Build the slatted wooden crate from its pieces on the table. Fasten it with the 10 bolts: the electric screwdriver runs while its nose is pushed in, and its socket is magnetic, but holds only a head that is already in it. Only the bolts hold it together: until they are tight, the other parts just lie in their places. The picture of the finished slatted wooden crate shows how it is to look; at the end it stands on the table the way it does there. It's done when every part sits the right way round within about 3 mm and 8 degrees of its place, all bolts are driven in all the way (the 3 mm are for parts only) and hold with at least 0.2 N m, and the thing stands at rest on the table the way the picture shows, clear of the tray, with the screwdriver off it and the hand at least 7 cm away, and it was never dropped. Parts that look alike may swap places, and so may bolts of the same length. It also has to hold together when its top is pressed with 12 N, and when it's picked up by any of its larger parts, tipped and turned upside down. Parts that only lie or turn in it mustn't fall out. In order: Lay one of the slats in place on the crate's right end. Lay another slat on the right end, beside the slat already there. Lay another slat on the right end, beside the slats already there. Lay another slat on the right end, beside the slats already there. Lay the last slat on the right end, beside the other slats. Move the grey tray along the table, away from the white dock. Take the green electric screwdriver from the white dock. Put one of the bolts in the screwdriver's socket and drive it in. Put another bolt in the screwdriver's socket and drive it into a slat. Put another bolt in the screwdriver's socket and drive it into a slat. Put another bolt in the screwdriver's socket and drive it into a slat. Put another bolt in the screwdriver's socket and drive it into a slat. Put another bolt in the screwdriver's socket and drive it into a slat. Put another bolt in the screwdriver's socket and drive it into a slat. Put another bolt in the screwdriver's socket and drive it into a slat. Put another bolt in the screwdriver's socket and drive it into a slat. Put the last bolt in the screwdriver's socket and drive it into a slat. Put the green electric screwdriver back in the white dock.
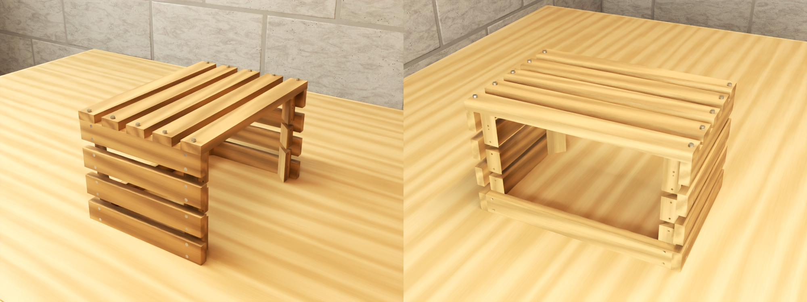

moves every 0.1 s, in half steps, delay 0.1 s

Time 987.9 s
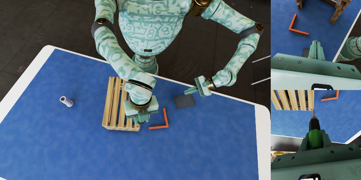C566 R512630274509596473598497522034e469589352 L581679326430571491485498599001e657619390

R533500549507506481500
R535502549507506481500
R535502549507506481500
R535504549508506479500
R535504549508506479500e467500503
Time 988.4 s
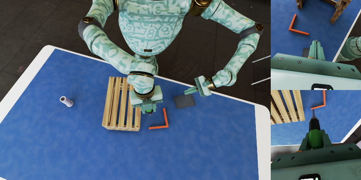C566 R521632286523595477597480516034e458590352 L581679326430571491485498599001e657619390

R536502547505506481500 Le501498498
R536502547505506481500
R538498548505506481500
R535504549505506481500
R534502547505506481500
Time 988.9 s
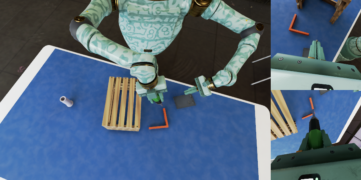C566 R531634298539590479592462509034e451590353 L581679326430571491485498599001e657619390

R534502547506506479500
R536502547505506481500
R536502547505506481500
R535502545505504481500
R533504542503504482500
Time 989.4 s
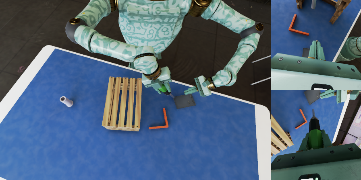C566 R540635309552583480585448502034e447593353 L581679326430571491485498599001e657619390

R531508537502504484500
R528512528502502490500
R523514517502502494500
R516514508
R509510503
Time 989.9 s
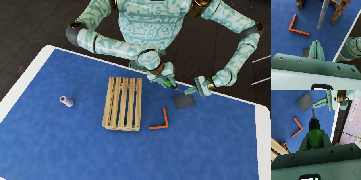C566 R549639317560577479579438498034e448596353 L581679326430571491485498599001e657619390

R503502503
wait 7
R499496502501500498500
hold
hold
hold
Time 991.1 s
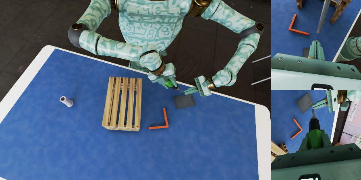C566 R549641317561577480578438498034e448597353 L581679326430571491485498599001e657619390

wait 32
R501498503
R505502504
R509506505
R511510506
R511510506
R509508505
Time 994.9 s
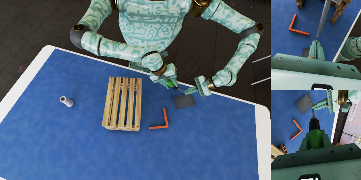C566 R552643318561577480578438498034e450598352 L581679326430571491485498599001e657619390

R507504503 L499496502
R507504498
R505502498
R501500503
R502498507
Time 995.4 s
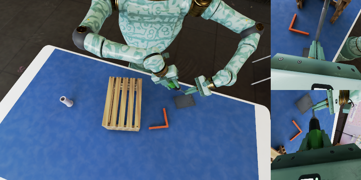C566 R553645318560577480578438498034e452599351 L581679326430571491485498599001e657619390

R501496509
hold
R499500502
R496502499
R495504496
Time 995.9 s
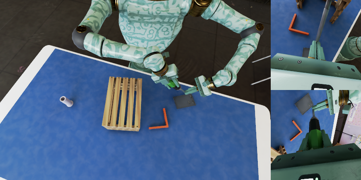C566 R553645318561577480578438498034e451599352 L581679326430571491485498599001e657619390

R499500497
R502498501
R505494504
R506494507
L499498502
